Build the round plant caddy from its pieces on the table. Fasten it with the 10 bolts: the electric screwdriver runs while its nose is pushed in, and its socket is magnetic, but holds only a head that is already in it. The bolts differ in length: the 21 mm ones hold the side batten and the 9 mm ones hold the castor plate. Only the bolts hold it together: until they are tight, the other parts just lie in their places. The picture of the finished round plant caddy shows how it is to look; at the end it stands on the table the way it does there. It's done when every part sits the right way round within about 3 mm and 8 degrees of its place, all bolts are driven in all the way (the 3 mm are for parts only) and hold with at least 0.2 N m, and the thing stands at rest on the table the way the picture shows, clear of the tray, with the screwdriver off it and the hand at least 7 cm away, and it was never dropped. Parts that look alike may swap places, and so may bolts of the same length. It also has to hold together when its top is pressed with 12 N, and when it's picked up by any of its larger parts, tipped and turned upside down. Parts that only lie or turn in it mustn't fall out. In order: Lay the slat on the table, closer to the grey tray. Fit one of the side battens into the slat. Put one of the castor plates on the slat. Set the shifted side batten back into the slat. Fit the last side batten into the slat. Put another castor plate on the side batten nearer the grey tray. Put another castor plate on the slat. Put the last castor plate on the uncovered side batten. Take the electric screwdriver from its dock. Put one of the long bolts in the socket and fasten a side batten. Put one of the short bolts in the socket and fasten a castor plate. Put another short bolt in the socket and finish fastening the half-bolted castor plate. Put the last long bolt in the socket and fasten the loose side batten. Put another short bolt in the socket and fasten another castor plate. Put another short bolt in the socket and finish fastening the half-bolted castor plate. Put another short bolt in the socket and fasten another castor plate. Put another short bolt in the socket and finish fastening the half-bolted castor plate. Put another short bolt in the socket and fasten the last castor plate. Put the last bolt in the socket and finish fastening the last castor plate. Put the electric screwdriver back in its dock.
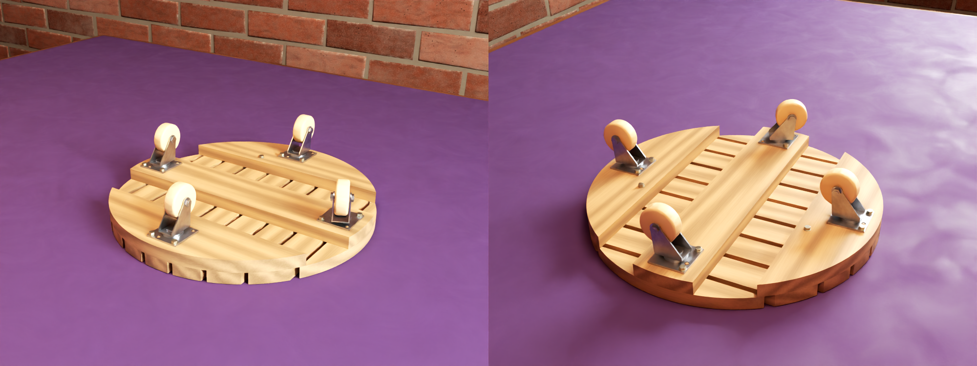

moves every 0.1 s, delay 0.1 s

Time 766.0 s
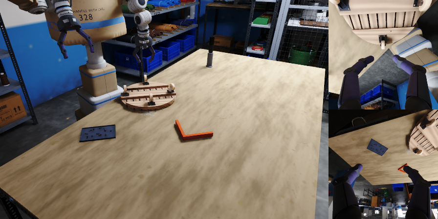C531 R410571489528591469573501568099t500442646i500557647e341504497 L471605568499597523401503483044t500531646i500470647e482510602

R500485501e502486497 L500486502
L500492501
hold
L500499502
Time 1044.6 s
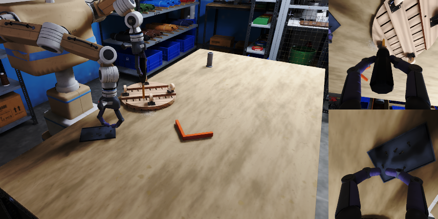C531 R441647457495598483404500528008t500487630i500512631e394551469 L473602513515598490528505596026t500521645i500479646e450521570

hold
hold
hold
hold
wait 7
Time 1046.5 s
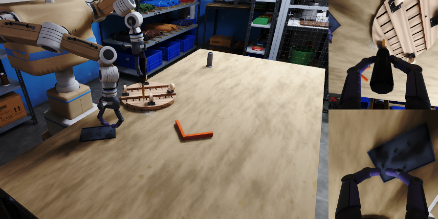C531 R441647457495598483404500528008t500487630i500512631e395551469 L473603513515598490528505596026t500521645i500479646e450522570

L498502502
L499502501
L499501501
L499500501
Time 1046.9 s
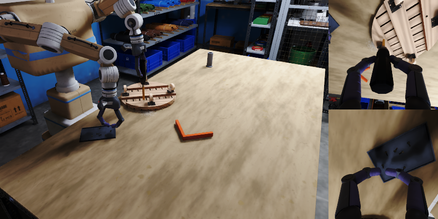C531 R441647457495598483404500528008t500487630i500512631e394551469 L473605513515598490528505596026t500521645i500479646e451523570

L498500501
L498500502
hold
hold
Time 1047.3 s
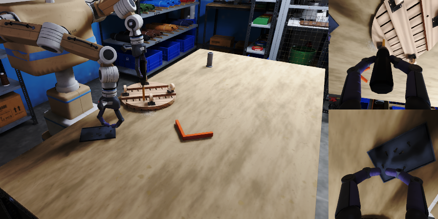C531 R441647457495598483404500528008t500487630i500512631e394551469 L473605513515598490528505596026t500521645i500478646e451523570

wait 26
L498498501
L498497501
hold
hold
hold
L499498501
L499499501
L499500501
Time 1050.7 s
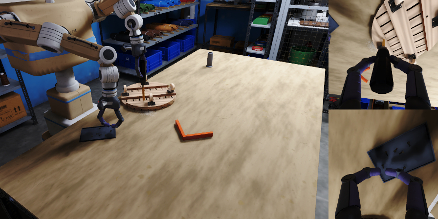C531 R441647457495598483404500528008t500487630i500512631e394551469 L473605513515598490528505596026t500521645i500478646e451523570

hold
hold
hold
hold
hold
hold
hold
hold
hold
hold
hold
hold
hold
Lt500469484
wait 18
L498498501
L498497501
L499497501
hold
hold
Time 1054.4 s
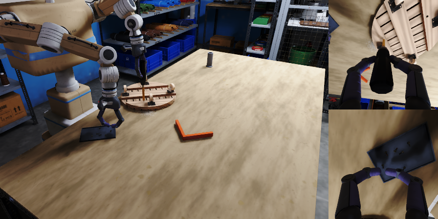C531 R441647457495598483404500528008t500487630i500512631e394551469 L473605513515598490528505596026t500521645i500478646e451523570

L499499501
hold
L499499502
hold
hold
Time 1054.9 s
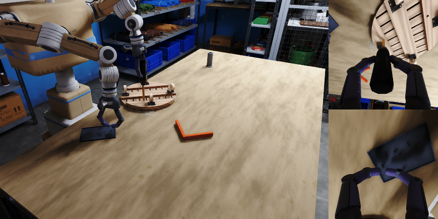C531 R441647457495598483404500528008t500487630i500512631e394551469 L473605513515598490528505596026t500521645i500478646e451523570

hold
hold
hold
L498499501
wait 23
L499500501
L499502501
L499503501
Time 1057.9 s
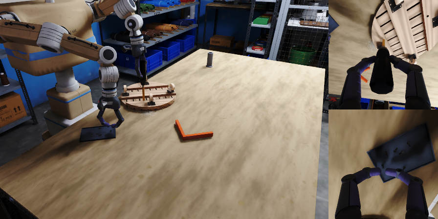C531 R441647457495598483404500528008t500487630i500512631e394551469 L473606513515598490528505596026t500521645i500478646e451523570

hold
L499502502
hold
L499502501
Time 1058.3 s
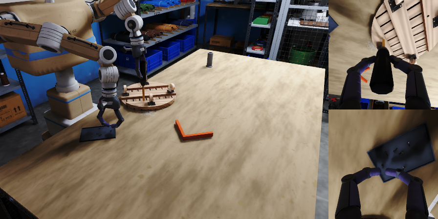C531 R441647457495598483404500528008t500487630i500512631e395551469 L473606513515598490528505596026t500521645i500478646e451524570

hold
hold
hold
Le503509497
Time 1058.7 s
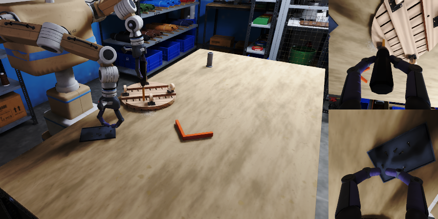C531 R441647457495598483404500528008t500487630i500512631e395551469 L473606513515598490528505596026t500521645i500478646e451524570

hold
L499502502
hold
L498502501
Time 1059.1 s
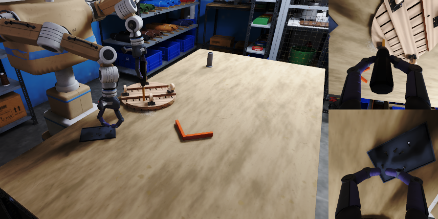C531 R441647457495598483404500528008t500487630i500512631e395551470 L473607513515598490528505596026t500521645i500478646e452526570

hold
hold
hold
L499502502
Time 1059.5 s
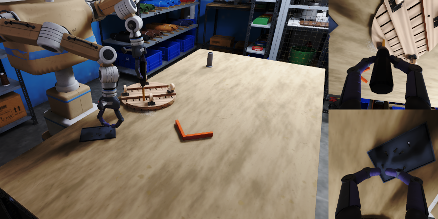C531 R441647457495598483404500528008t500487630i500512631e395551470 L473607513515598490528505596026t500521645i500478646e452526569

hold
hold
hold
L499502501
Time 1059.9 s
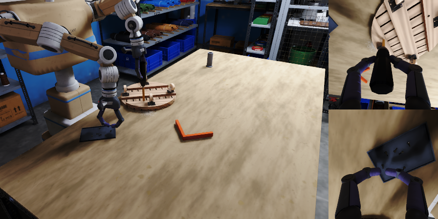C531 R441647457495598483404500528008t500487630i500512631e395551470 L473607513515598490528505596026t500521645i500478646e452526570

hold
hold
hold
R498499501 L499502502
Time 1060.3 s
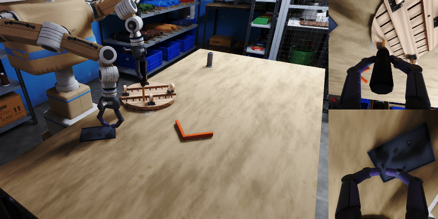C531 R441647457495598483404500528008t500487630i500512631e395551470 L473607513515598490528505596026t500521645i500478646e452526569

R498501501
R499504501499501500500 L498502501
R499506501
R498507500500501500500
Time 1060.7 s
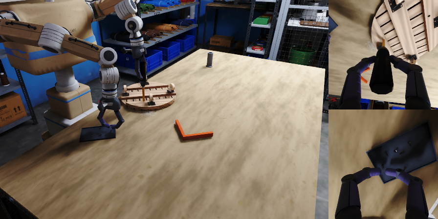C531 R441648457495598482404500529008t500487630i500512631e395552471 L473607513515598490528505596026t500521645i500478646e452526569

R498506500500501500500 L499502502
R498504501
R497502501
R496502501 L499502501
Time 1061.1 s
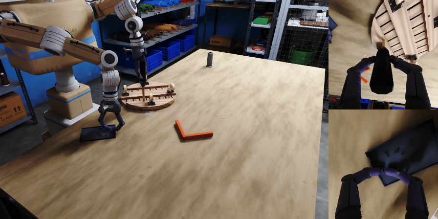C531 R441651457495598482405501530007t500488629i500512631e395555473 L473607513515598490528505596026t500521645i500478646e452526570

R495502502e499507499
R495501502
R494501503
R493501503t500499502 L499502501
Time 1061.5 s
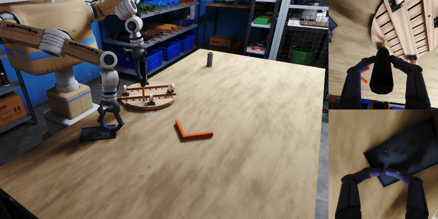C531 R441652457495598482405501530007t500488629i500512631e395556471 L473607513515598490528505596026t500521645i500478646e452527569

R494500502
R495500501t500498502
hold
hold
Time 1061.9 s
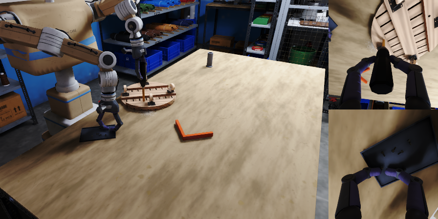C531 R439652458495598482405501530007t500488630i500512630e394555469 L473608513515598490528505596026t500521645i500478646e452527569

R497500501t500499502 L499502502
hold
L499502501
Rt500504501i500495500
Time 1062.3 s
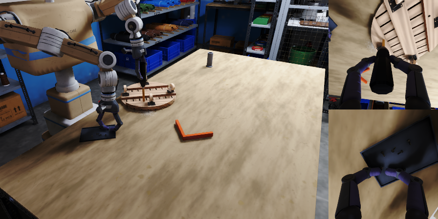C531 R439652458495598482405501530007t500488630i500512630e394555469 L473608513515598490528505596026t500521645i500478646e452527570

Rt500505500 L499502501
Ri500495500
Rt500504500i500495500
Rt500499500i500499500
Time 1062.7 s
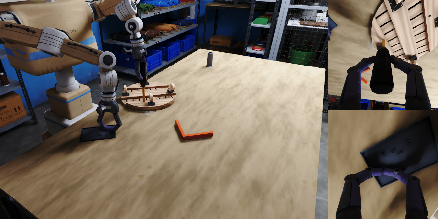C531 R439652458495598482405501530000t500492630i500507630e394555469 L473608513515598490528505596026t500521645i500478646e452527569

R498499501t500506496i500489493 L499503501
R498498501t500513490i500479484
R498495501t500518485i500473476 L499501502
R498493501 L498501502
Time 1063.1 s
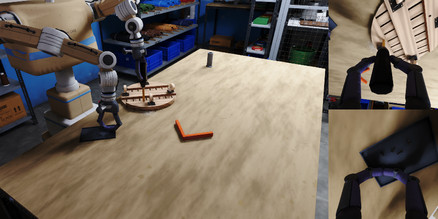C531 R439652458495598483405500530000t500493629i500506630e394555469 L473608513515598490528505596026t500521645i500478646e452527569

R498493500t500518486i500472476
R498493500 L499503501
R498495501i500473477
Rt500516488i500476480 L499502502
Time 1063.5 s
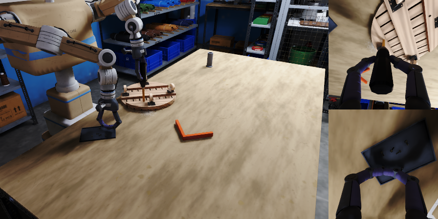C531 R439649458495598482405500530000t500493629i500506630e394553468 L473608513515598490528505596026t500521645i500478646e452527569

Rt500513490i500479483
Rt500511492i500482487
Rt500509494i500485490
Rt500506496i500489493
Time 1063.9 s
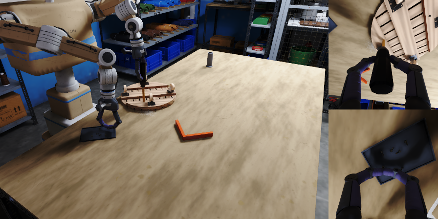C531 R439649458495598482405500530000t500493630i500506631e394553468 L473608513515598490528505596026t500521645i500478646e453527570

Rt500504497i500493495
Rt500502498i500495497
hold
Rt500503498
Rt500504498i500494496
Rt500505497i500493495
Ri500492495
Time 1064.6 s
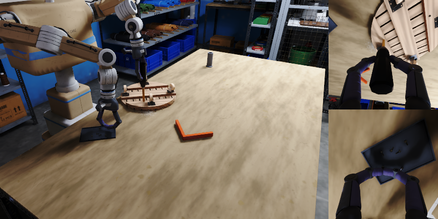C531 R439649458495598482405500530000t500493630i500506631e394553468 L473608513515598490528505596026t500521645i500478646e453527570

Rt500506496i500491494
Rt500505497i500493495
Rt500503498i500495497
hold
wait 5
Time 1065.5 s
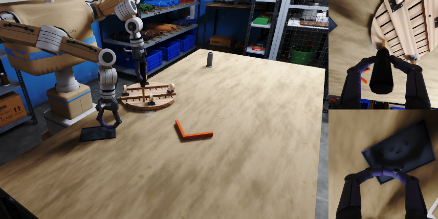C531 R439649458495598482405500530000t500493630i500505630e394553468 L473608513515598490528505596026t500521645i500478646e453527570

hold
Rt500503499
hold
hold
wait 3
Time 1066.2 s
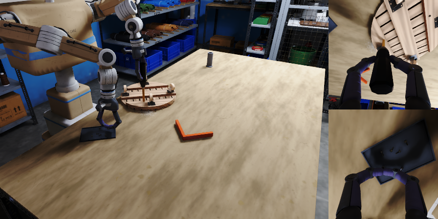C531 R439649458495598482405500530000t500494630i500505630e394553468 L473608513515598490528505596026t500521645i500478646e453527570

hold
hold
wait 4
Ri500495497
hold
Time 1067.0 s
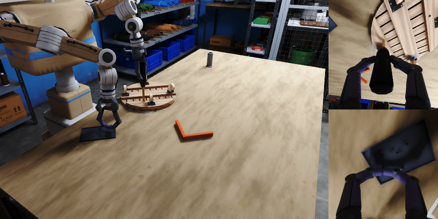C531 R439649458495598482405500530000t500494630i500505630e394553468 L473608513515598490528505596026t500521645i500478646e453527570

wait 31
L499501501
L499498501
L499496501e497496497
L499497501
hold
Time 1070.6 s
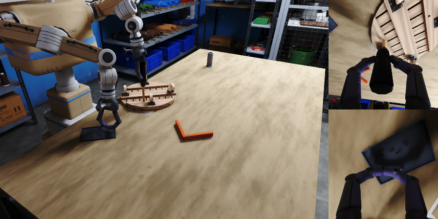C531 R439649458495598483405500530000t500494630i500505630e394553468 L473607513515598490528505596026t500521645i500478646e452526569

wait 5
Lt500472487i500542476
Lt500477491i500535483
Lt500483494i500527488
Lt500489497i500518493
Lt500492498i500514496
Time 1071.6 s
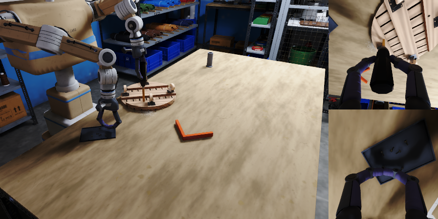C531 R439649458495598482405500530000t500494630i500505630e394553468 L473607513515598490528505596027t500522645i500478646e452525569

Lt500494499i500511497
Lt500495499i500508498
Lt500496499i500507498
Li500505498
Lt500497499i500504499
hold
hold
Lt500498500i500504499
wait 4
Li500503499
hold
hold
hold
L499500501500500499500
L498500502499500497500
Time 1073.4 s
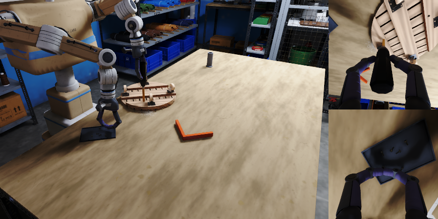C531 R439649458495598482405500530000t500494630i500505630e394553468 L473607513515598490528505596030t500523646i500477646e452525569

L498500502498499494500
L498500502498499493500
L498500502498500493500
L498500501498500493500
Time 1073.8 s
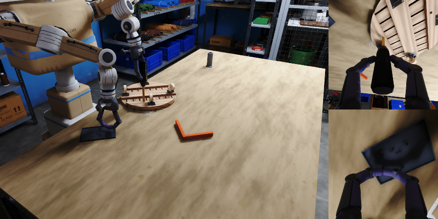C531 R439649458495598482405500530000t500494630i500505630e394553468 L473607513524596488528505596030t500523646i500477646e453524571

L498500501498500494500
hold
L499500501499500499500
Li500503500
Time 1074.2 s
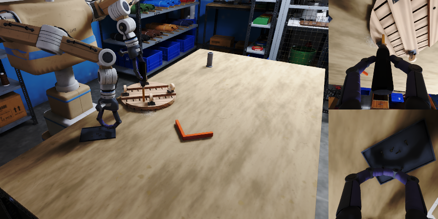C531 R439649458495598483405500530000t500494630i500505630e394553468 L473607513530594486529505596030t500523646i500477646e453524572

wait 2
Lt500494498i500509498
Lt500483493i500525490
Lt500472486i500540479
Lt500467482i500546472
Lt500468483
hold
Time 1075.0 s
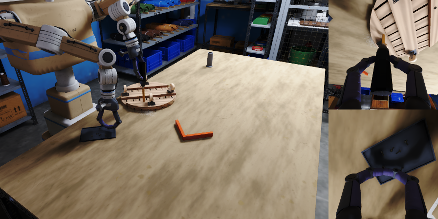C531 R439649458495598482405500530000t500494630i500505630e394553468 L473607513530594486529505596026t500520645i500478646e454524572

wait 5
L499497501
L499495502
L499493501
L499491501e494493498
L498492501
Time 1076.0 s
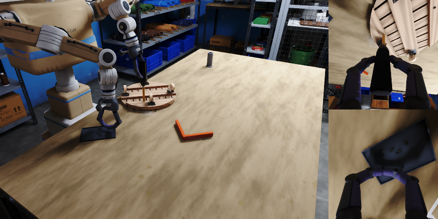C531 R439649458495598482405500530000t500494630i500505630e394553468 L473606513530594486529505596026t500520645i500478646e454523572

L499493501e495494498
L499492501
L498491501
L498488501
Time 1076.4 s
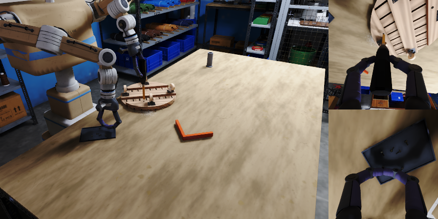C531 R439649458495598482405500530000t500494630i500505630e394553468 L473604513530594486529505596026t500520645i500478646e451520573

L499485502
L499484502
L499486501
L499491501
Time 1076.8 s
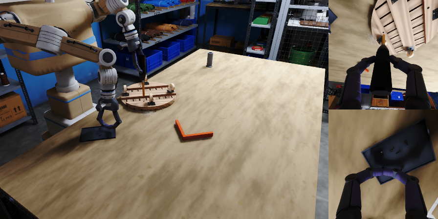C531 R439649458495598482405500530000t500494630i500505630e394553468 L473598514530594486529505596026t500520645i500478646e451517573

hold
hold
hold
hold
R498498500
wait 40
Lt500469484
hold
hold
hold
hold
hold
hold
hold
R498498501500501500500
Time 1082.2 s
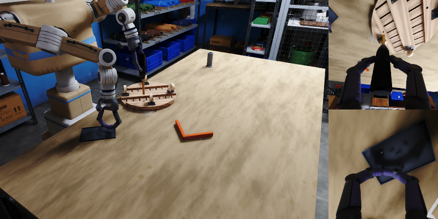C531 R439649458495598482405500530000t500494630i500505630e394553468 L473597514530594486529505596026t500520645i500478646e450516574

R498496501500502500500
R498495501501505499500
R497494500502510499500
R496493500502516499500 L498497500
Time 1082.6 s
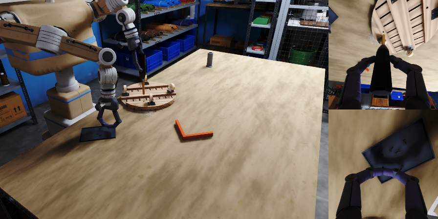C531 R439648458495599484407501536000t500494630i500505630e394553468 L473597514530594486529505596026t500520645i500478646e450516574

R495493500503522499500
R494493500503527499500
R494493499503531498500
R494493499503535498500e498500495
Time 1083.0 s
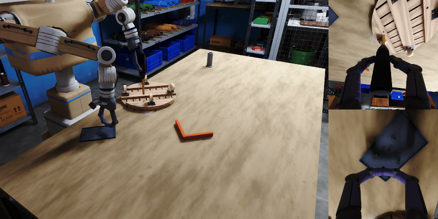C531 R438646458492599490425500566000t500494630i500505630e393553467 L473597513530594486529505596026t500520645i500478646e450516573

R493494499503536498500 L498497501
R493495500503536499500e496497492
R493496500502535499500 L499497501
R492495500501536500500t500503498e496498492
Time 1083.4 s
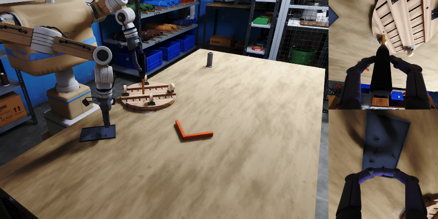C531 R436644457491600499470498595000t500494630i500505630e391552462 L472597513530594486529505596026t500520645i500478646e450516574

R493495500501536501500i500494497 L499497501
R494496499502535501500t500504498i500493496e497499496 L499497501
R493497499502535502500t500504497i500492495
R493497499503536503500t500505497i500491495e498501496
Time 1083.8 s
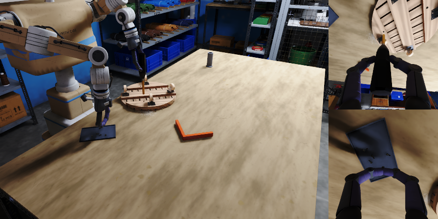C531 R434643455492599506524496597000t500494630i500505631e389551458 L473597513530594486529505596026t500520645i500478646e450516573

R493498500504535504500t500506496i500490494
R494498500505535504500e497502495
R494498500506535504500t500507496i500489493
R493498499507535504500t500508495i500488492e492504489 L498497501499500500500
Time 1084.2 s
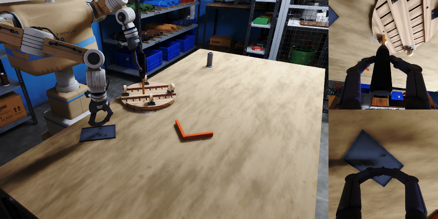C531 R431643455492598517571494570000t500494630i500505631e387551454 L473597513530594486529505596026t500520645i500478646e450516573

R494499500509533503500 L496496500497500501500
R493500500511533503500t500509494i500486491 L494495498494499504500
R492500499512533502500i500485490 L490495495489499508500
R492500499513533500500t500510493i500485489 L485497491484499511500
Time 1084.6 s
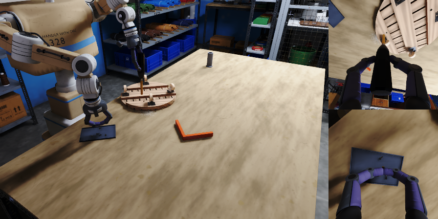C531 R429643455499594533596492525000t500494630i500505631e382554447 L471596512526594479527513595026t500520645i500478646e452516576

R493500501513531499500t500509494i500486491 L480501485479499514500
R494500501513528498500t500506496i500490494 L476507481474499517500
R495500500512524497500t500504497i500493496 L474514480472499519500e530544536
R496499501509517497500t500503498i500495497 L474519480473499518500
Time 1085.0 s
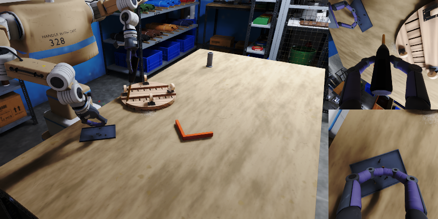C531 R428643456519587546597490478000t500495630i500504630e365563434 L461599503507586449519549585026t500520645i500478646e463525589

R496499501506512498500 L474523478476499516500
R497499500504507499500 L477525478480499513500
L479524479485499510500
L484519482490499506500e497531493
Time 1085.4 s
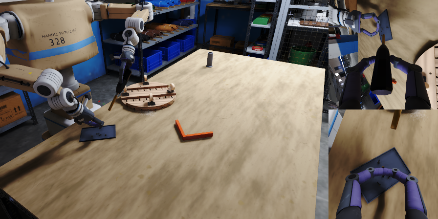C531 R427643455528582549592491462000t500494630i500504630e356567430 L451609493492565424504576565026t500520645i500478646e470547598

L488512485494500503500
L492508489
L495504493
L497501497
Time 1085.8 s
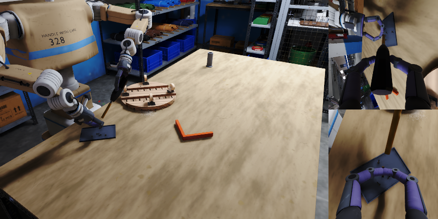C531 R427643455529582550592491462000t500494630i500504630e355567430 L446615486489559420500580560026t500520645i500478646e468556594

L498499500
hold
hold
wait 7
Ri500495498
